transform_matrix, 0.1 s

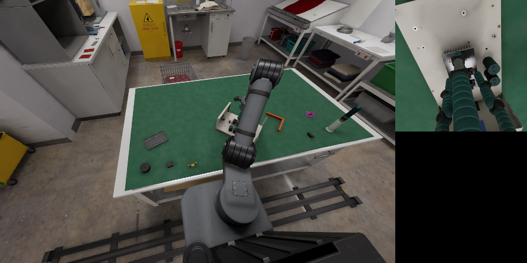R 528 -277 67, 0 -1 -100, -96 27 0, 54. Base. Camera 12 152 764, 58 -13 -80, -22 -98 0
matrix: -0.266 -0.964 0.002 0.528 -0.964 0.266 -0.011 -0.277 0.010 -0.005 -1.000 0.067; gripper: 0.054
base: 0.000 0.000 0.000

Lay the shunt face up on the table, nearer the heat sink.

matrix: -0.266 -0.964 0.002 0.528 -0.964 0.266 -0.011 -0.278 0.010 -0.005 -1.000 0.080
